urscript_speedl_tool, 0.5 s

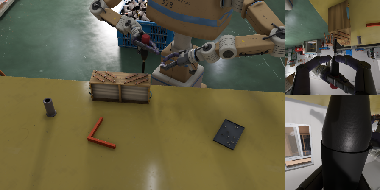R 39 709 985, 33 -5 -94, 94 5 33, 0, tips 0 24 142, 0 31 158. L 101 794 1025, -79 50 36, -41 0 -91, 12, tips 0 14 130, 0 -14 131. Base. Camera 1781, 1 70 71, 100 -1 0

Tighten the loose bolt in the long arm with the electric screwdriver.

speedl(in_tool([0.012, 0.009, 0.006, 0.08, 0.04, 0.09]), a=5) # right
rq_move(255) # right
set_thumb([0.000, 0.002, -0.004]) # right
set_index([0.000, 0.000, 0.000]) # right
speedl(in_tool([0.000, 0.000, -0.001, 0.00, 0.00, 0.00]), a=5) # left
rq_move(231) # left
set_thumb([0.000, 0.000, 0.000]) # left
set_index([0.000, 0.000, 0.000]) # left
set_base([0.000, 0.000, 0.000])
